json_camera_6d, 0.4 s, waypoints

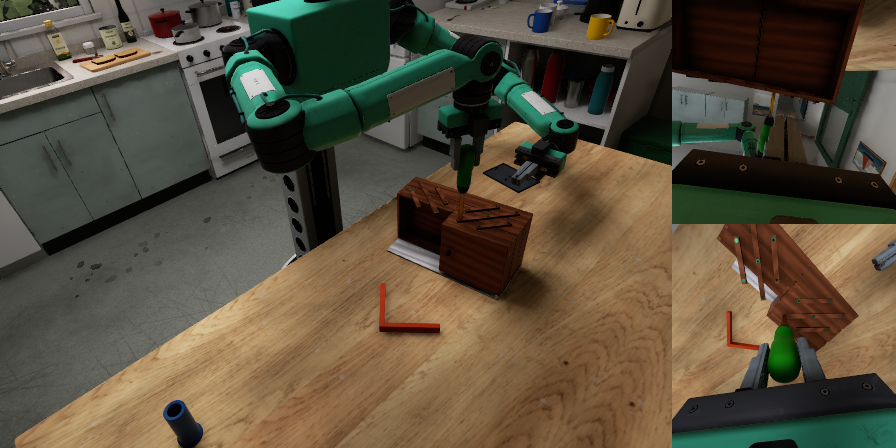R 268 -130 878, 10 79 61, 97 -22 12, 34. L 446 -110 1037, -73 57 -38, 66 41 -63, 2. Base. Camera 1544, -10 -78 -61
{"right": {"position": [0.268, -0.130, 0.878], "rotation": [-0.227, -0.578, 0.784, 0.969, -0.217, 0.120], "gripper": 0.034}, "left": {"position": [0.446, -0.110, 1.037], "rotation": [0.203, 0.708, 0.677, 0.657, 0.414, -0.630], "gripper": 0.002}, "base": [0.000, 0.000, 0.000]}

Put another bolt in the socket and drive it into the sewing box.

{"right": {"position": [0.268, -0.127, 0.880], "rotation": [-0.219, -0.584, 0.781, 0.971, -0.208, 0.116], "gripper": 0.000}, "left": {"position": [0.447, -0.109, 1.038], "rotation": [0.203, 0.708, 0.677, 0.657, 0.415, -0.630], "gripper": 0.000}, "base": [0.000, 0.001, 0.000]}
